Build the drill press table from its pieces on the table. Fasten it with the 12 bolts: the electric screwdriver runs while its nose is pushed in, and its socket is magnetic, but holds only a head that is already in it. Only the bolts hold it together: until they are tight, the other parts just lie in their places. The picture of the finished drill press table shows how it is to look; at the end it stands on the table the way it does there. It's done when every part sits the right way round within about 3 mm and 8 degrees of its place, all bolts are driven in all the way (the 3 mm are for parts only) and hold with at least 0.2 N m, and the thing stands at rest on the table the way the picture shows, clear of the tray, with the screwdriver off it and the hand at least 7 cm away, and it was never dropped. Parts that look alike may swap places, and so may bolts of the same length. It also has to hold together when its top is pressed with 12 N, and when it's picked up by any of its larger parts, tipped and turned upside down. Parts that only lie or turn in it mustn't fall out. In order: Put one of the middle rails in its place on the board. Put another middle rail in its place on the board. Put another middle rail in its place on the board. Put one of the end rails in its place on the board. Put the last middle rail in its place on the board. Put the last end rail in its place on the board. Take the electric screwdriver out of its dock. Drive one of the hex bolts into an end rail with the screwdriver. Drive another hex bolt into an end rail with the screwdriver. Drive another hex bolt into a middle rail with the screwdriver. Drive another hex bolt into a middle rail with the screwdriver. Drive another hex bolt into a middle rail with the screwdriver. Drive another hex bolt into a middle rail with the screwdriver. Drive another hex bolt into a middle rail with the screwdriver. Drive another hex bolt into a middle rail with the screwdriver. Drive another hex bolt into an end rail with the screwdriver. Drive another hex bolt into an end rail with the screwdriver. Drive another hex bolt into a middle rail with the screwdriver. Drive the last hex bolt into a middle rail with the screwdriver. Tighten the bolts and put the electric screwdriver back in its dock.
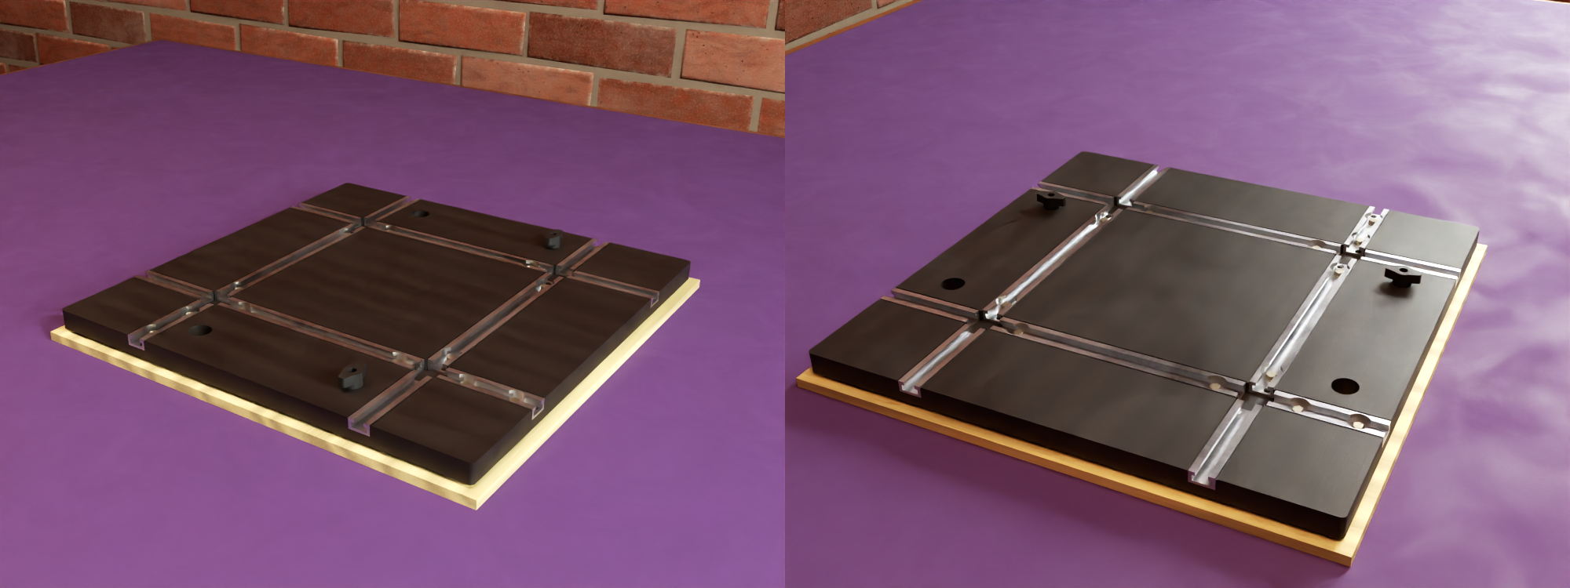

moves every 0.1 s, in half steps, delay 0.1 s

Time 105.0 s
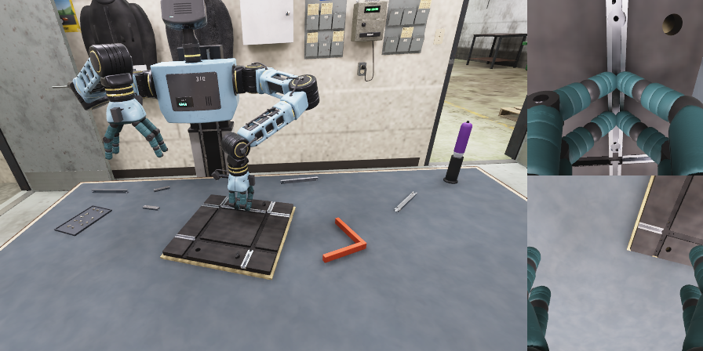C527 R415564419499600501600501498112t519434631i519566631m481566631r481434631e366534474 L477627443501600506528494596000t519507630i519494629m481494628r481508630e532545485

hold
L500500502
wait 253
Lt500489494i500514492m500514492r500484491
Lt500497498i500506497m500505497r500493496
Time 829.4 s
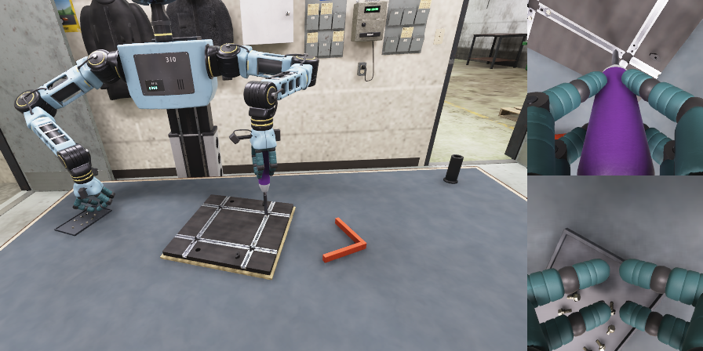C527 R346634460497599513599501516005t519489609i519511609m481511609r481489609e296548501 L496590431500600499477501597010t521512629i519486630m481493628r481508629e534530499

R497506493 L499504504
R498508498 L500504502
R498510500 L500502502
R500510502 L498500502
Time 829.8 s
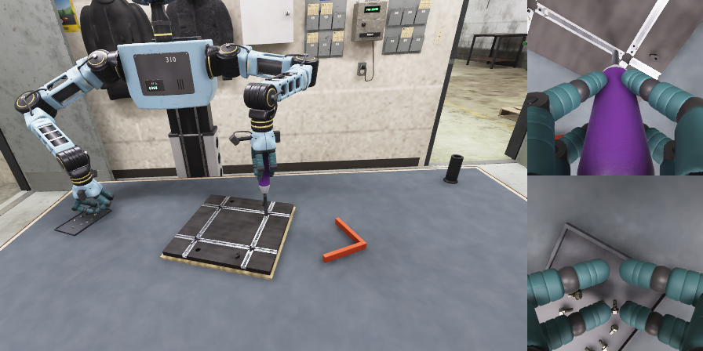C527 R346635458497599513599501515005t519489609i519511609m481511609r481489609e296549500 L496591431500600499477501597010t521512629i519486630m481493628r481508629e534530499

R500508502 L497500504
Rt500501499i500499499m500499499r500501499 L499500504
R498502502t500502498i500497498m500497498r500504497 L500500502m500512494
Rr500504498 L500500502
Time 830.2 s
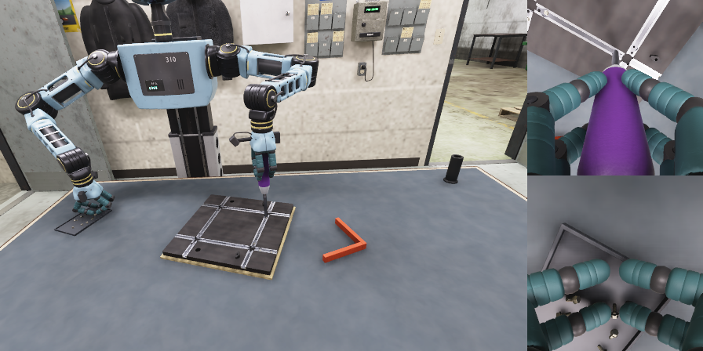C527 R346636458497599513599501515005t519489609i519510609m481511609r481489609e297549500 L496592431500600499477501597010t521512629i519486630m481493628r481508629e534530499

Rt500502499m500497498 L500502502
Ri500498499m500498499
L499502504
Rt500501500i500498500m500498500r500501500
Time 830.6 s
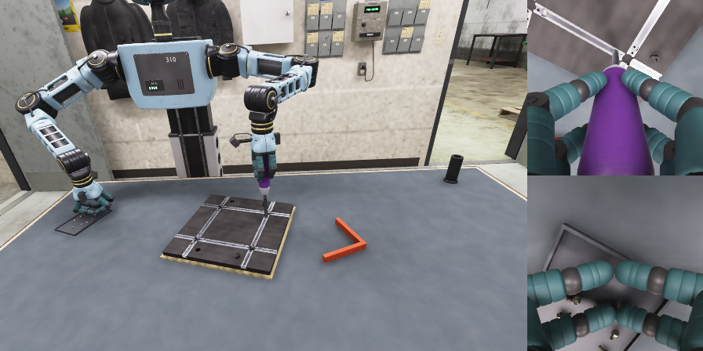C527 R346636458497599513599501515000t519492607i519508607m481508607r481493607e297549500 L496593431500600499477501597010t521512629i519486630m481493628r481508629e534530499

L499500504
Rt500501500 L500500502
Rt500501500r500502500
Ri500499500
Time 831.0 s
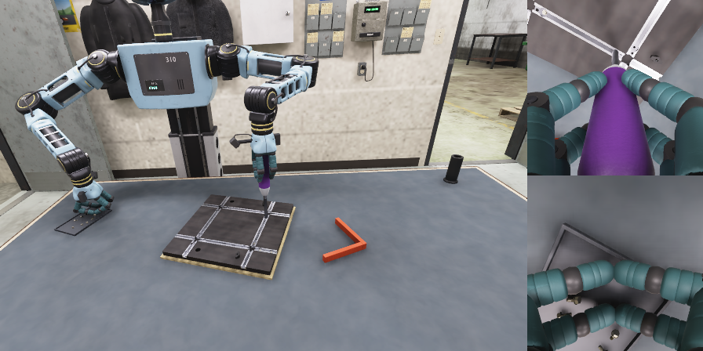C527 R346636458497599513599501515000t519492608i519507607m481507607r481493607e297549500 L496593432500600499477501597010t521512629i519486630m481493628r481508629e534530499

Rt500501500m500499500
Ri500498499
Rt500502499m500498499r500501499 L498500502
Rm500498499
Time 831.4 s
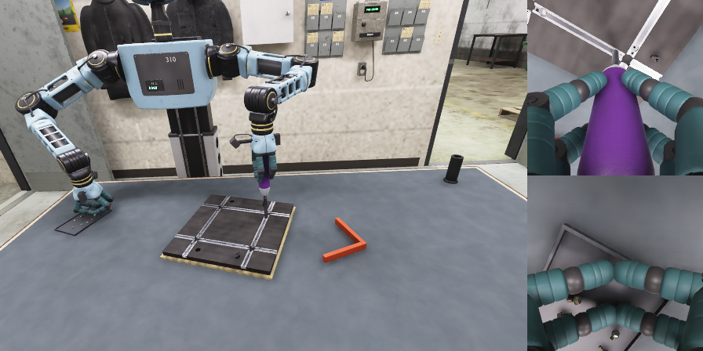C527 R346636458497599513599501515000t519493608i519506608m481506607r481494608e297549500 L496593431500600499477501597010t521512629i519486630m481493628r481508629e534530499

hold
Ri500498499r500502499
hold
hold
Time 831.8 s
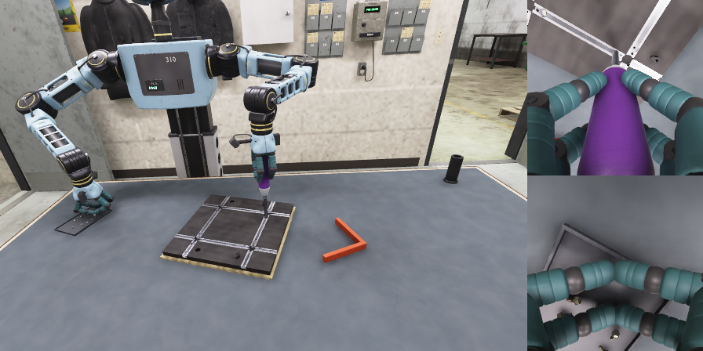C527 R346636458497599513599501515000t519493608i519506607m481506607r481494607e297549500 L496593431500600499477501597010t521512629i519486630m481493628r481508629e534530499

hold
hold
hold
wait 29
Rt500502499i500497498m500497498r500502498
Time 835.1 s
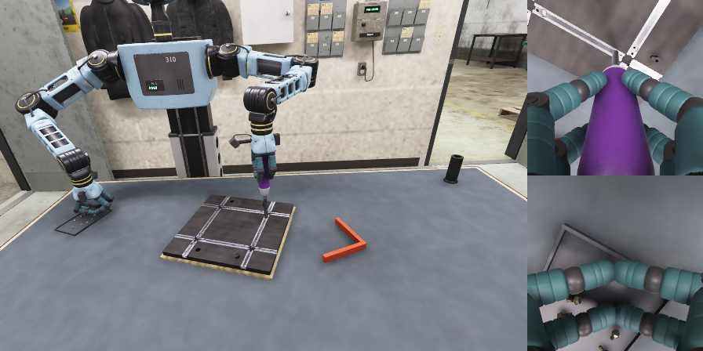C527 R346636458497599513599501515000t519493608i519506608m481506607r481495607e297549500 L496593431500600499477501597010t521512629i519486630m481493628r481508629e534530499

Rt500504497i500493496m500494496r500506496 L500502502
Rt500506495i500491493m500491493r500509493 L500504502
Ri500491493 L500508502
Rt500506496 L500510500
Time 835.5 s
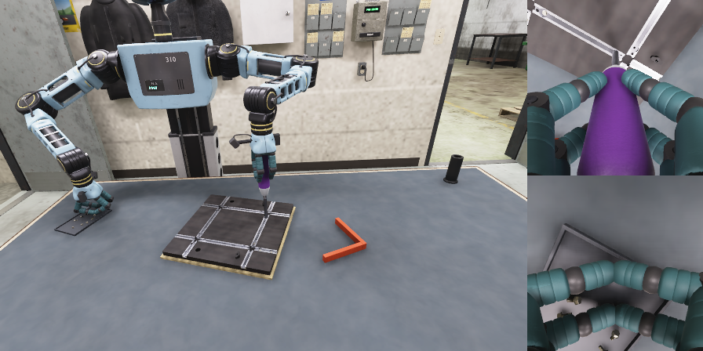C527 R346636458497599513599501515000t519494607i519505607m481505607r481495607e297549500 L496593431500600499477501597010t521512629i519486630m481493628r481508629e534530499

L500510500
R502500500 L500510502
hold
L500508502
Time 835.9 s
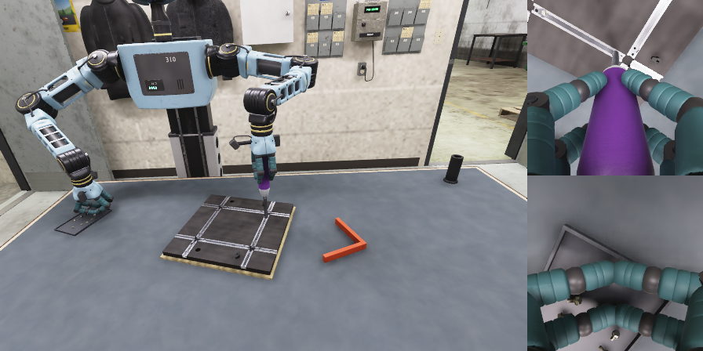C527 R346636458497599513599501515000t519494607i519505607m481505607r481495607e297549500 L496594431500600499477501597010t521512629i519486630m481493628r481508628e534531499

hold
hold
hold
hold
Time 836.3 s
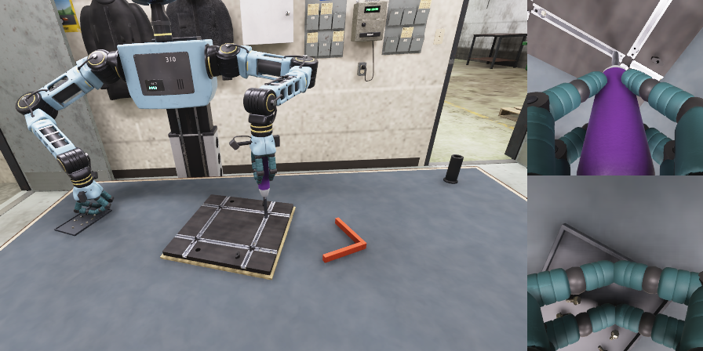C527 R346636458497599513599501515000t519494607i519505607m481505607r481495607e297550500 L496595431500600499477501597010t521512629i519486630m481493628r481508628e533531499

R500496500
R500492500 L502508502
R500486500
R500480502
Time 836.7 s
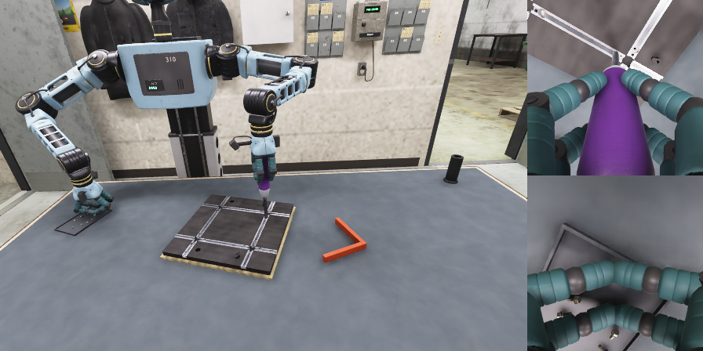C527 R346636458497599513599501515000t519494607i519505607m481505607r481495607e297549500 L496595431500600499477501597010t521512629i519486630m481493628r481508628e533531499

R502474502 L500506502
R502470502
R502470502 Le501496496
R500474502e492486498
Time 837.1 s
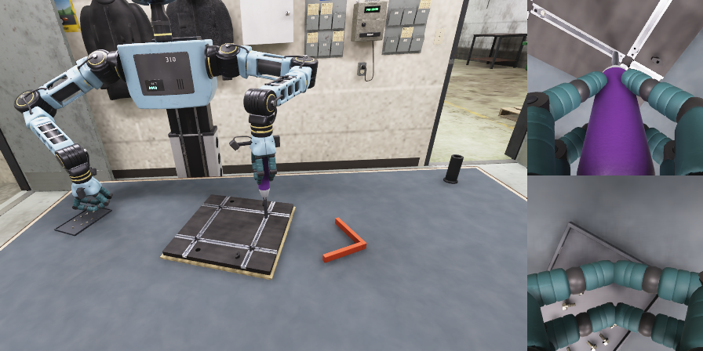C527 R346632458497599513599501515000t519494607i519505607m481505607r481495607e296548501 L496595431500600499477501597010t521512629i519486630m481493628r481508628e534531499

hold
R500490500
hold
Lr500489495
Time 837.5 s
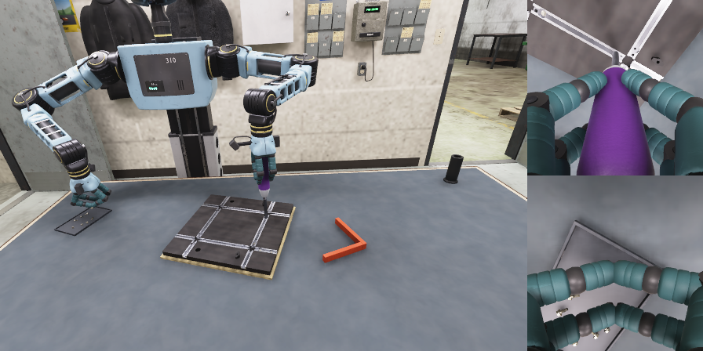C527 R346629458497599513599501515000t519494607i519505607m481505607r481495607e295546501 L496595431500600499477501597010t521512629i519486630m481493628r481508628e534530498

hold
hold
hold
hold
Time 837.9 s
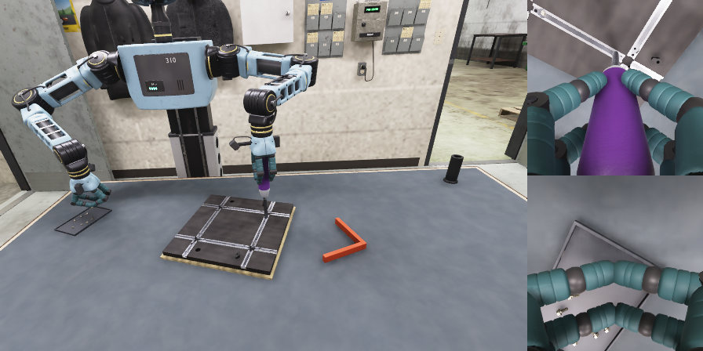C527 R346629458497599513599501515000t519494607i519505607m481505607r481495607e295546500 L496595431500600499477501597010t521512629i519486630m481493628r481508628e534530498

hold
L500506502
hold
hold
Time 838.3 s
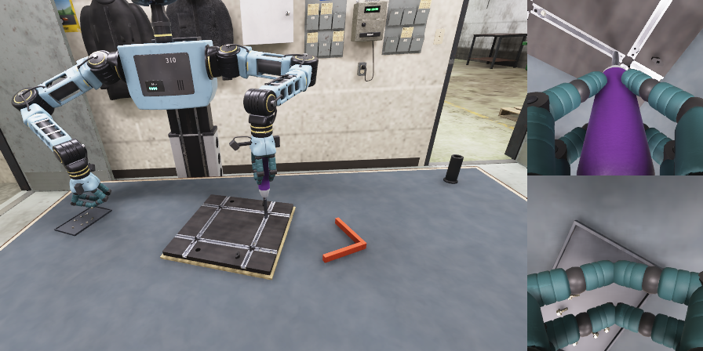C527 R346629458497599513599501515000t519494607i519505607m481505607r481495607e295546500 L496595431500600499477501597010t521512629i519486630m481493628r481508628e534530498

hold
Li500523488m500509495r500486493
Lt496491496i500521491m500510494r500485492
Li500520491
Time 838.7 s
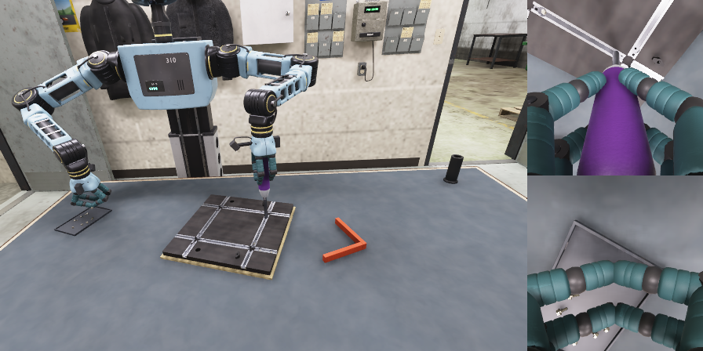C527 R346629458497599513599501515000t519494607i519505607m481505607r481495607e295546500 L496595431500600499476501597009t522511629i519485630m481495627r481509629e534530498

Lr500487493
hold
hold
Lt497490496i500519492m500511494r500488494
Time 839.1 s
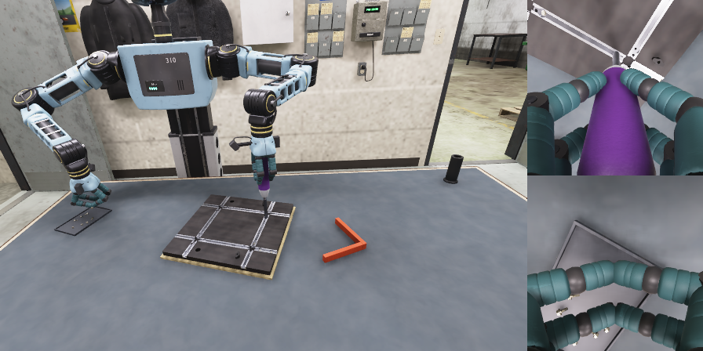C527 R346629458497599513599501515000t519494607i519505607m481505607r481495607e295546500 L496595431500600499477501597010t521511629i519486630m481495627r481508628e534530498

Lt497494498i500513495m500505497r500494497
Lt497497499i500509497m500501499r500498499
Lt497498499i500506498m500498500r500501500
Lt498499500i500503499m500497501r500503501
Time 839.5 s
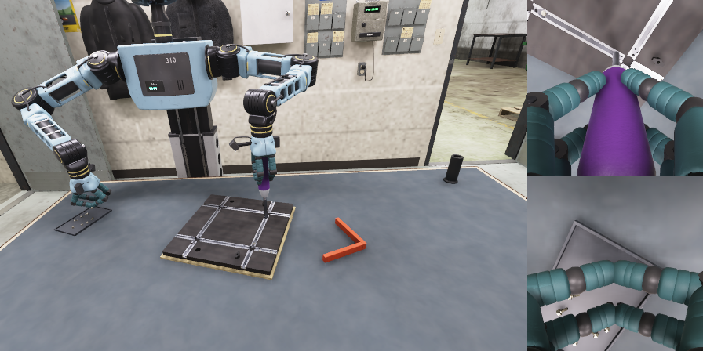C527 R346629458497599513599501515000t519494607i519505607m481505607r481495607e295546500 L496595431500600499477501597011t521512629i519485630m481494627r481509628e534530498

Lt498500500i500502499m500496501r500505501
Li500501500m500495502r500506502
Lt498500500i499500500
Lt498501500m499494502r499507502
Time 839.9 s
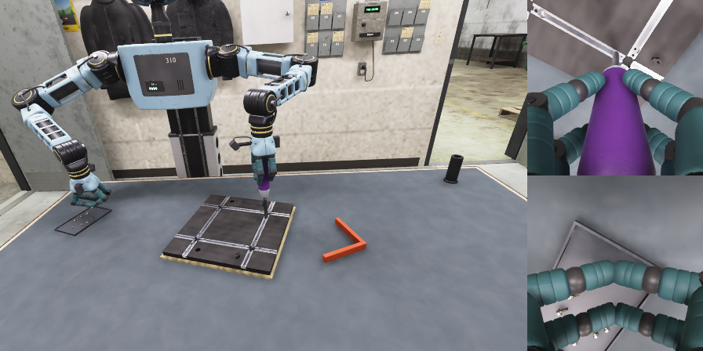C527 R346629458497599513599501515000t519494607i519505607m481505607r481495607e295546500 L496595431500600499477501597013t521513630i519485630m481493628r481509629e534530498

Li499499500m499494502r499507502
Lt498501501i499499501m499495502r499506502
Li499498501m499496502r499503501
Li499499501m499497502
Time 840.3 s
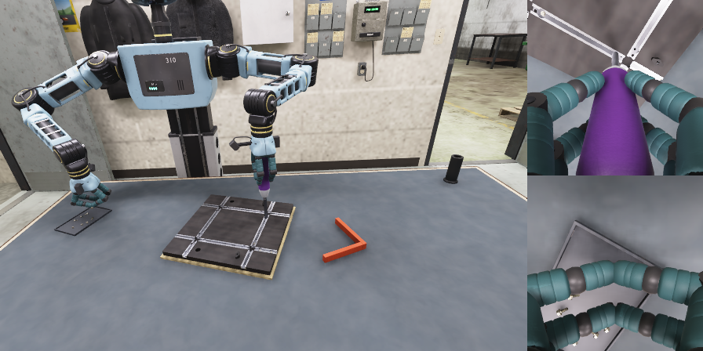C527 R346629458497599513599501515000t519494607i519505607m481505607r481495607e295546500 L496595431500600499477501597015t519515630i519484630m481490628r481515630e534530498

Lt500495499i499504499m499504499r500494498
Lt500490496i499513495m499512495r500486494
Lt500485493i498521491m499519490r500479490
Li498520491m498518490r500482491
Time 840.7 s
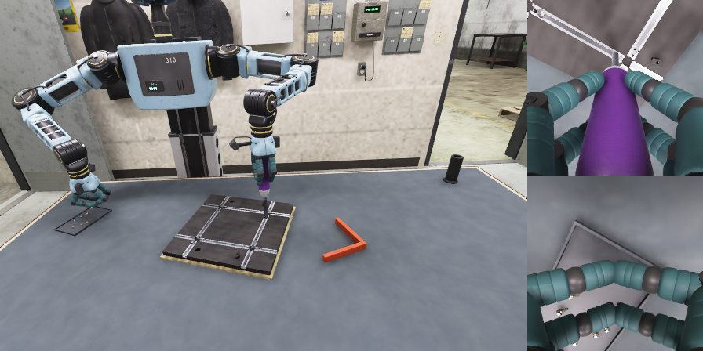C527 R346629458497599513599501515000t519494607i519505607m481505607r481495607e295546500 L496595431500600499477501597014t519514630i519484630m481490629r481512629e534530498

L500502502t499485494i498520491m498518491r500484493
L502500502t499486494i498520491m498517491
L502492502i498520491m498517491
L502482502i498520491m498517491
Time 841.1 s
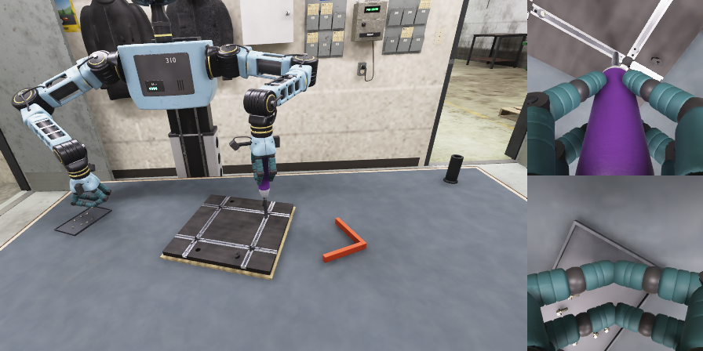C527 R346629458497599513599501515000t519494607i519505607m481505607r481495607e295546500 L496595431500600499477501597011t520513629i519485630m481492628r481510629e534530498

L500468502i498520491m498517491r499485493
L500452502i498520491m498518491r499485493
L499444504i498520491m498517491r499485493
L497450504i498520491m498517491r499486493
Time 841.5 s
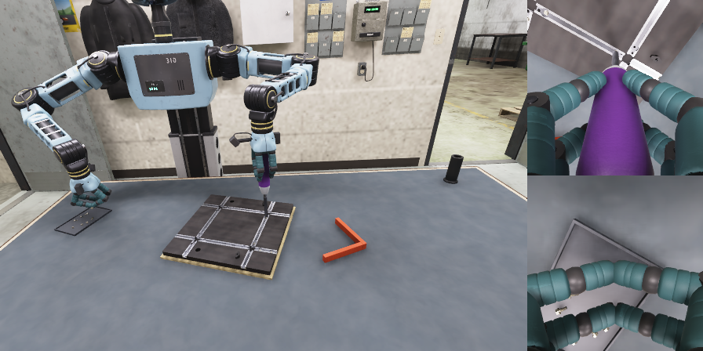C527 R346629458497599513599501515000t519494607i519505607m481505607r481495607e295546501 L496591431500600499477501597011t520513629i519485630m481492628r481510629e534529499

L497466504i497520491m498517491r499486493
Lt499486494i497520491m498517491r499486493
L500490502i497520491m497517491r499486493
Li497520491m497517491r499486494
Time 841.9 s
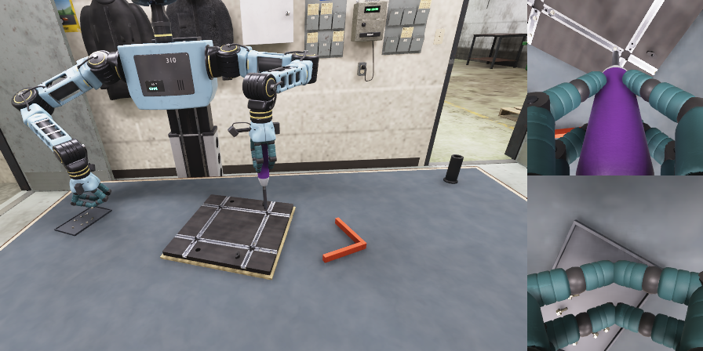C527 R346629458497599513599501515000t519494607i519505607m481505607r481495607e295546501 L496585432500600499477501597011t520513629i519486630m481492628r481510629e534527499

Li497520491m497517491r499486494
Li497520491m497517491r499486494
Li497520491m497517491r498486494
Li497520491m497517491r498486494
Li497520491m497517491r498486494
Li497520490m497517490r498486493
Li497520490m497517490r498486493
Li497520490m497517490r498486493
Lt499486494i497520491m497517490r498487494
Li496520491m497517490r498487494
Li496520491m497517490r498487494
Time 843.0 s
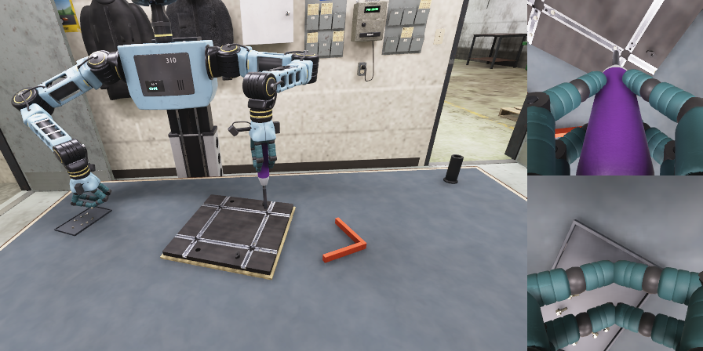C527 R346629458497599513599501515000t519494607i519505607m481505607r481495607e295546501 L496585432500600499477501597011t521513629i519486630m481493628r481510629e534527499

Li496520490m497517490r498487493
Li496520490m496517490r498487493
Lt499485493i496520490m496517490r498487494
Li496520490m496517490r498487494
Lt498487495i500521490m500515492r500483491
hold
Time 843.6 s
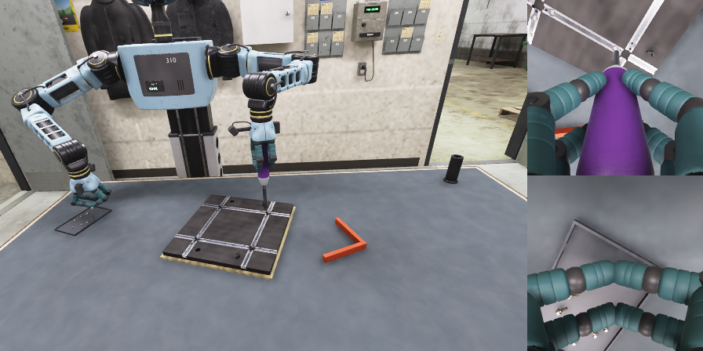C527 R346629458497599513599501515000t519494607i519505607m481505607r481495607e295546501 L496585432500600499477501597011t521513629i519486630m481493628r481510629e534527499

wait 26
Lt498486494
hold
Lr500484492
hold
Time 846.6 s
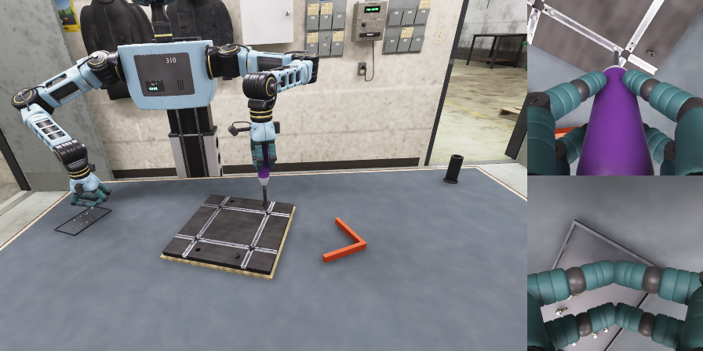C527 R346629458497599513599501515000t519494607i519505607m481505607r481495607e295546501 L496585432500600499477501597011t520513630i519486630m481492628r481509629e534527499

R500498502500498500500 L493496503500496502500
R500498502500496500500 L483494505501492506500
R500498502500488500500 L466494507503484513500
R500498502498482500500 L450492512504476521500
R498498502500476500500 L434494515506464528500
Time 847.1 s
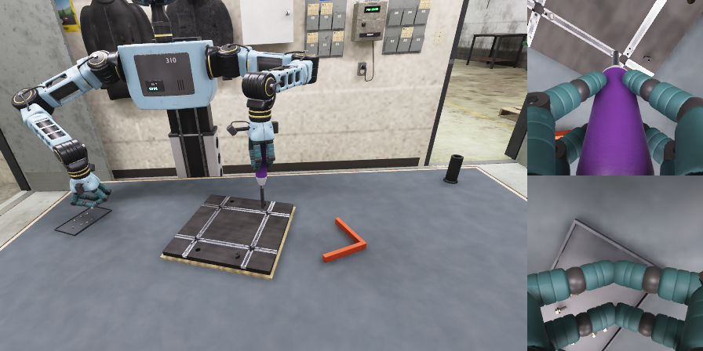C527 R346629458496599513598501518000t519494607i519505607m481505607r481495607e295546500 L494585432497600500473499596011t520513630i519486630m481492628r481509629e534527499

R498498502500470500500 L419496518511456535500
R496500501500466500500 L407500523514450540500
R496500501500464500500 L401504526520448543500
R495498503500462500500 L396508527523448546500
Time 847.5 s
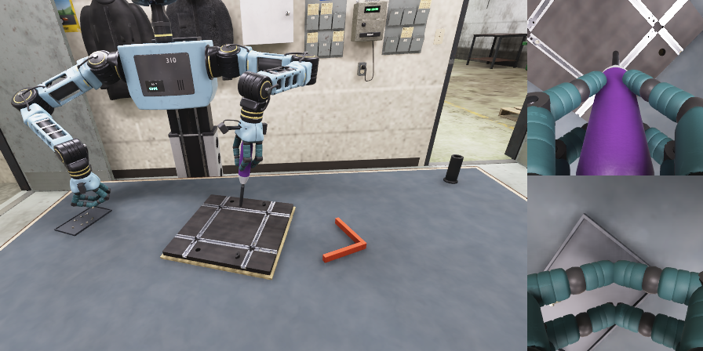C527 R346629458494599512594501533000t519494607i519505607m481505607r481495607e295546500 L481584434479598502453488588011t520513630i519486630m481492628r481509629e534529498

R497498504500462500500 L392512528525448546500i499521490
R497498504500462500500 L390518528529450545500i499521490r499485492
R498498502500462500500 L388524528532452543500i499521490r499485492
R498496502500462500500 L388528526536454542500i499521490m499516492r499485492
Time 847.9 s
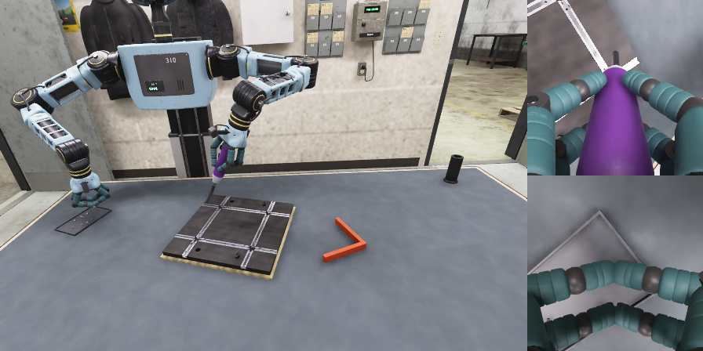C527 R345629459492599511585501553000t519494607i519505607m481505607r481495607e295546500 L463586438454589505436463568011t520513630i519486630m481492628r481509629e533531498

R498496502500462500500 L388532528538456543500i499521490m499516492r499485492
R498498502500462500500 L388538530540458541500i499521490m499516491r499485492
R498498502500462500500 L386544529540462541500i499521490m499516491r499485492
R498498502500462500500 L386548529543464540500i499521490m499516491r499485492
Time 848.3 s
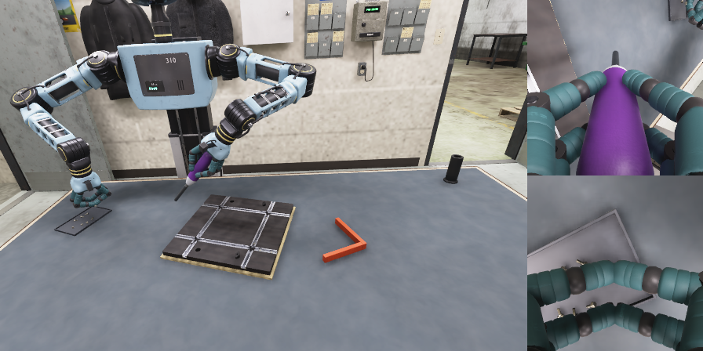C527 R345628459490599509571501570000t519494607i519505607m481505607r481495607e295545500 L444592442433574508434436540011t520513630i519486630m481492628r481509629e531538496

R498498502498462500500 L384550527543468538500i499521490m499516491r499485492e461564473
R498498502498462500500 L384550527544470536500i499521490m499516491r499485492
R498496502500462500500 L384550527544474536500i499521490m499516491r499485492
R498496502500462500500 L386552527544476534500i499521490m499516491r499485492
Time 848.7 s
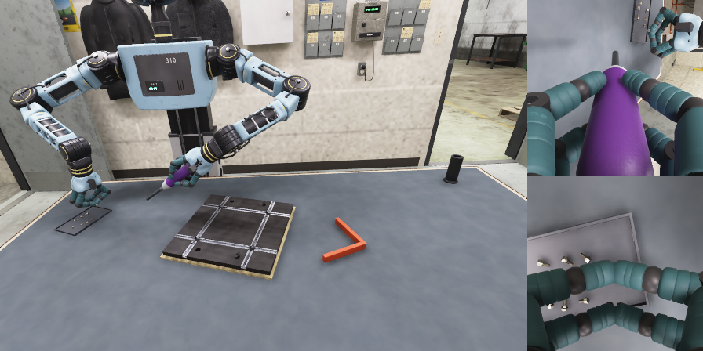C527 R344628459488599506554501584000t519494607i519505607m481505607r481495607e294545500 L424599446417555510446417510011t520513630i519486630m481492628r481509629e525548491

R498496502500462500500 L388554526542480531500i499521490m499516491r499486492
R498498502500462500500 L395552525539484529500i499521490m499516491r499486493
R500498502500464500500 L403548523534486523500i499521490m499516491r499486493
R500498502500466500500 L418538520525490517500i499521490m499516491r499486493
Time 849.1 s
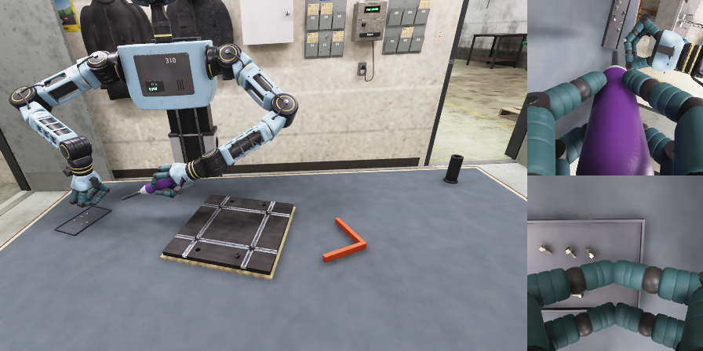C527 R344628459487599503534501594000t519494607i519505607m481505607r481495607e294544500 L405608450408536512462409482011t520513630i519486630m481492628r481509629e514562489

R500498502500470500500 L433530517518494512500i499521490m499516491r499486493
R500498502500476500500e499492496 L452520512511496508500i499521490m499516491r499486493
R500498502500482502500 L467512509i499521490m499516491r499486493
Lt499487494i499521490m499516491r499486493
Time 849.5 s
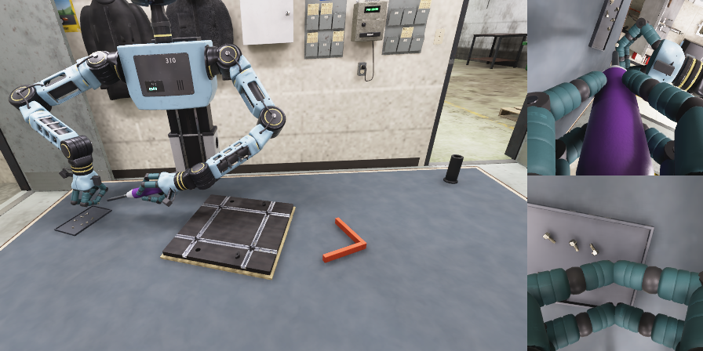C527 R343627459487599501517501599000t519494607i519505607m481505607r481495607e294543500 L393614453404527512471409469011t520513630i519486630m481492628r481509629e504571490

L493500503i499521490m499516491r499486493
R502498502500498500500 Li499521490m499516491r499486493
Li499521490m499516491r499486493
Lt498487495m500515492r500484492
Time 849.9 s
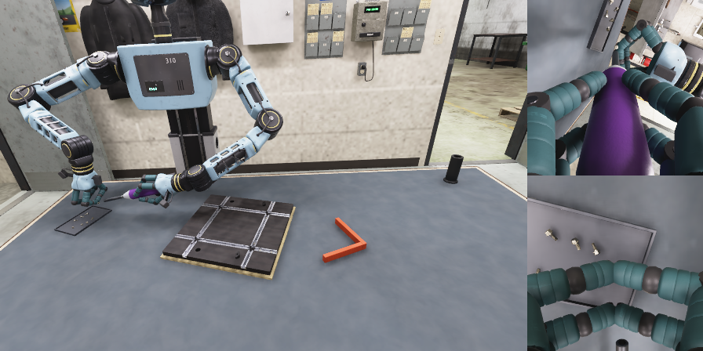C527 R343627459486599501512501599000t519494607i519505607m481505607r481495607e294543500 L391615453404526511472409468011t521513630i519486630m481493628r481509629e502572490

hold
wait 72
L502498502502500500500
L502498502509498498500
L502496502517496497500
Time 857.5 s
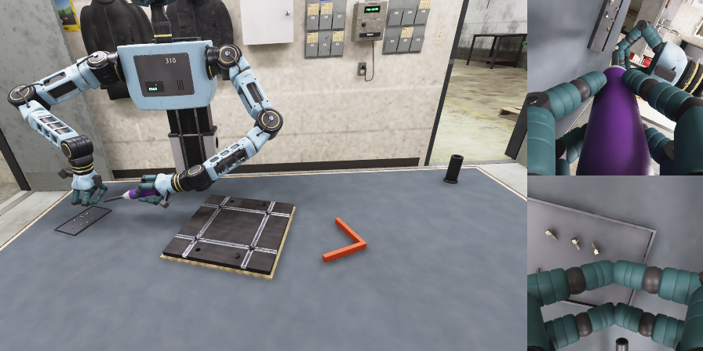C527 R343627459486599501512501599000t519494607i519505607m481505607r481495607e294543500 L391615453404526511472409468011t520512630i519486630m481492628r481508629e502572490

L500496502525494497500e500488490
L499496504527494498500
hold
hold
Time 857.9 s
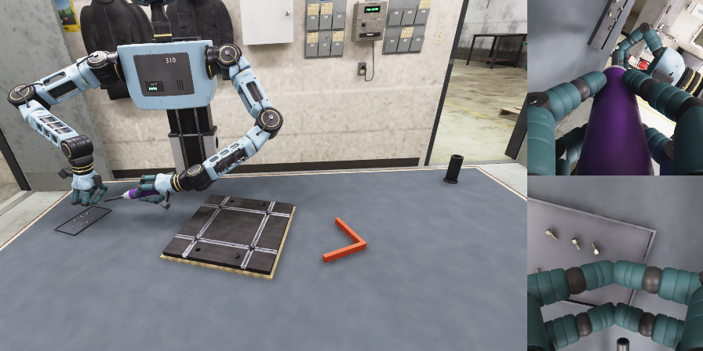C527 R343627459486599501512501599000t519494607i519505607m481505607r481495607e294542500 L391614453404526512471414457011t520512630i519486630m481492628r481508629e502571488

hold
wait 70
R505498503
R509496506500498500500
R513494507500496500500
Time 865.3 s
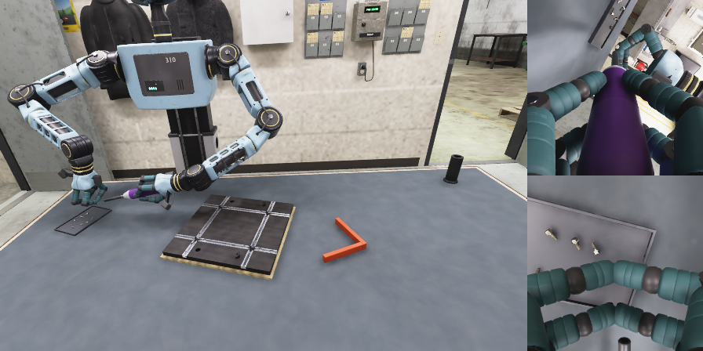C527 R343627459486599501512501599000t519494607i519505607m481505607r481495607e294542500 L391614453404526512471416453011t520512630i519486630m481492628r481508629e502570488

R515494507
R515494507500496500500
R515494507500496500500
R513496507
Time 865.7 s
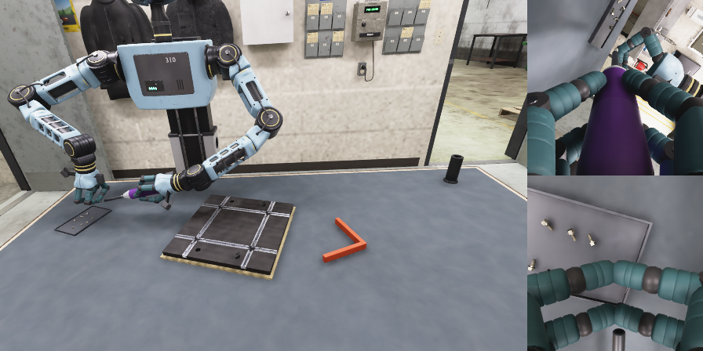C527 R345627460487599500510501599000t519494607i519505607m481505607r481495607e294543499 L391614453404526512471416453011t520512630i519486630m481492628r481508629e502570488

R509496504
R508498502
hold
R504498499
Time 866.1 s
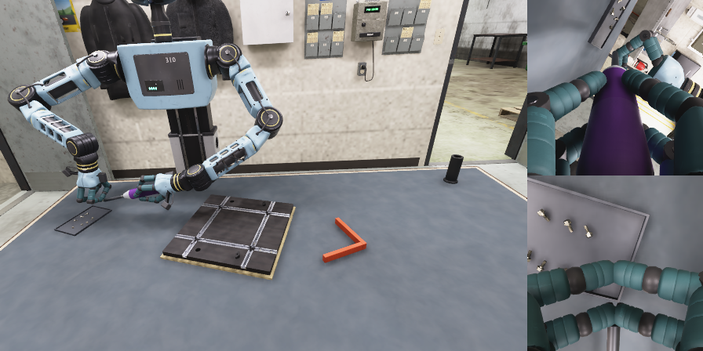C527 R347626460487599500509501600000t519494607i519505607m481505607r481495607e295543498 L391614453404526512471416453011t520512630i519486630m481492628r481508629e502570488

R504498501
R506498501
hold
hold
